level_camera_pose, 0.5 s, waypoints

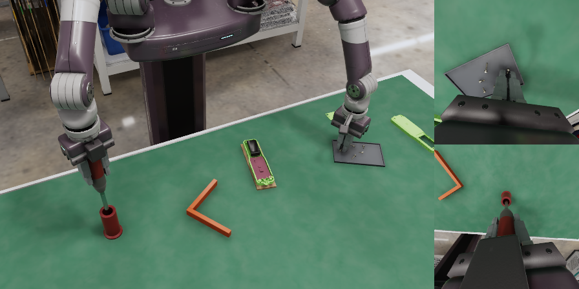R -258 697 629, 1 100 1, -76 1 -65, 32. L 394 903 935, 0 100 0, -75 0 66, 8. Base. Camera 1682, 1 69 72, 100 -1 0
R435674407501600501424501435032 L598726484500600500425500566008 B500500500

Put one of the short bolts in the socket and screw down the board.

R435674407501600501424501434023 L598727484500600500425500566005
